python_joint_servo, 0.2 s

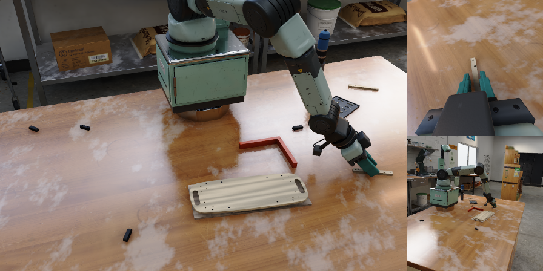R joints -11 72 25 96 -32 -19 -19, 475 353 780, 29 64 -71, 91 -41 0, 24. Camera 1178 -361 1541, -77 24 -59, 30 95 0
arm.servo_j([-0.199, 1.259, 0.438, 1.682, -0.558, -0.339, -0.335])
arm.gripper.move(0.024)

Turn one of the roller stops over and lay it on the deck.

arm.servo_j([-0.196, 1.262, 0.440, 1.683, -0.562, -0.345, -0.336])
arm.gripper.move(0.000)
